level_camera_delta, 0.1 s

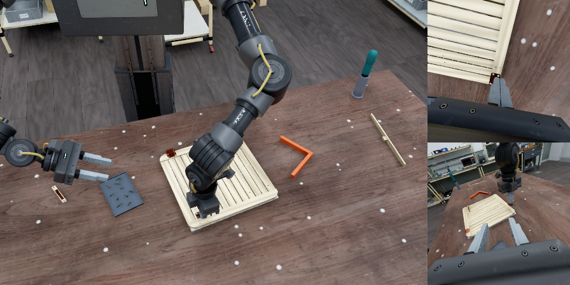R -291 801 623, 92 38 4, 4 0 -100, 43. L -23 931 566, -3 100 2, 39 3 -92, 0. Base. Camera 1007, 1 74 67, 100 -1 0

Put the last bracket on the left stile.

R500500500 L502521500500498498500 B500500500
